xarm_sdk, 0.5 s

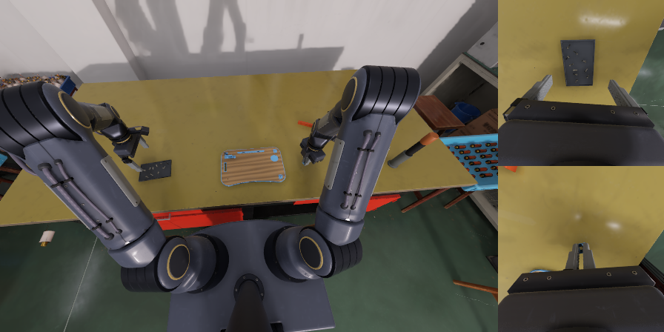R 440 -315 42, 0 0 -100, -96 -30 0, 7. L 473 412 130, 0 0 -100, -100 0 0, 110. Base. Camera 41 -6 718, 51 -5 -86, -9 -100 0
right.set_servo_cartesian([440.2, -315.1, 42.1, -179.8, 0.0, -72.8])
right.set_gripper_position(56)
left.set_servo_cartesian([472.6, 412.3, 129.8, 179.7, 0.1, -89.8])
left.set_gripper_position(850)
base.move(0.0, 0.0, 0.0)

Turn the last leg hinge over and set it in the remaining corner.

right.set_servo_cartesian([431.4, -228.4, 64.2, -179.9, 0.0, -78.6])
right.set_gripper_position(36)
left.set_servo_cartesian([472.6, 412.4, 129.8, 179.8, 0.0, -89.8])
